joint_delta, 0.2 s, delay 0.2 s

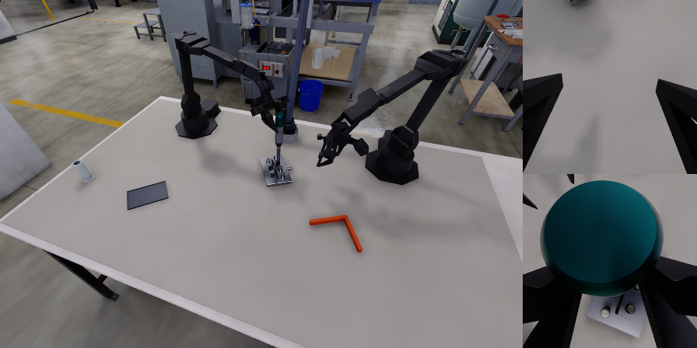R joints 77 8 94 -22 42 35, 223 22 202, 38 53 -76, 81 -59 -1, 30. L joints 50 -10 125 14 51 -47, 238 192 113, 1 -32 -95, -100 0 -1, 66. Camera 967 231 738, -66 -25 -71, -34 94 -2

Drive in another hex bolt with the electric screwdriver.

R506503500497498506495
